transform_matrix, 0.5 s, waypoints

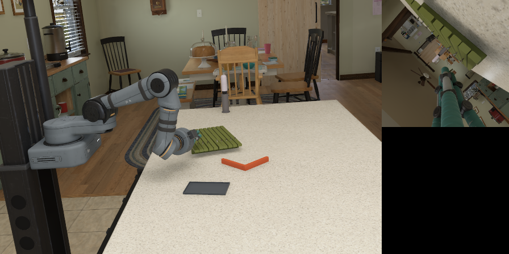R 554 206 88, 33 93 -15, -7 -13 -99, 5. Base. Camera 714 -1600 631, -10 96 -27, 99 8 -8
matrix: 0.941 -0.074 0.329 0.554 -0.336 -0.132 0.933 0.206 -0.025 -0.989 -0.149 0.088; gripper: 0.005
base: 0.000 0.000 0.000

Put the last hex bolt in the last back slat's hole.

matrix: 0.943 -0.056 0.328 0.552 -0.333 -0.131 0.934 0.209 -0.009 -0.990 -0.142 0.079; gripper: 0.000
